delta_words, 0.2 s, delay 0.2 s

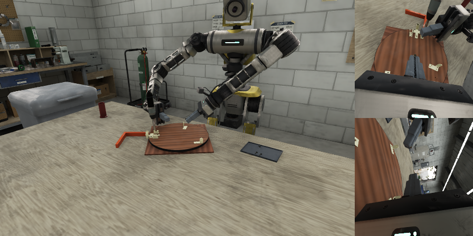R -65 382 945, 49 0 -87, 0 -100 0, 0. L 40 379 919, -78 62 4, 5 1 100, 2. Base. Camera 481, -1 37 93, 100 4 0

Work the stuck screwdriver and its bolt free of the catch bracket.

R right 0 open 1 L close 2 B500500500
